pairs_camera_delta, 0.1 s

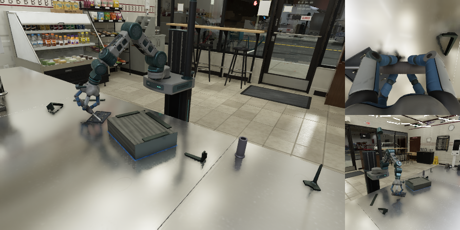R -526 -56 1355, -44 81 39, -16 -50 85, 42, tips 0 -31 155, 31 0 155, 0 30 155, -31 0 155. Base. Camera 1358, 5 -91 -41

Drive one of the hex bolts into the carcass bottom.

position x=+1 y=-1 z=-1 rotation rx=-3.5 ry=-3.2 rz=+1.8 grip=-15 thumb thumb_x=+0 thumb_y=+19 thumb_z=-9 index index_x=-33 index_y=-1 index_z=-18 middle middle_x=+3 middle_y=-32 middle_z=-18 ring ring_x=+31 ring_y=-1 ring_z=-17 | base forward=+0 left=+0 turn_left=+0.0
